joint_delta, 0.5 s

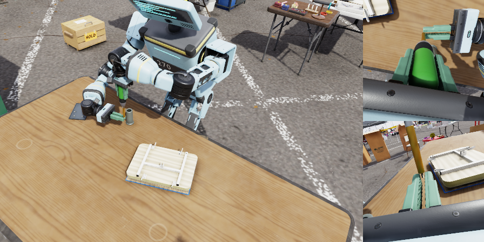R joints 58 26 -44 77 131 -75 88, 464 -43 130, -27 96 0, 96 27 0, 7. L joints 118 7 -80 88 94 -100 83, 461 -33 281, -1 0 -100, 2 -100 0, 33. Torso joints 430. Base. Camera 1232 803 1094, -64 -40 -65, -58 81 7

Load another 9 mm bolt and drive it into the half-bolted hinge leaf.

R518574503522451465477501 L507537516532514483498490 B500500500
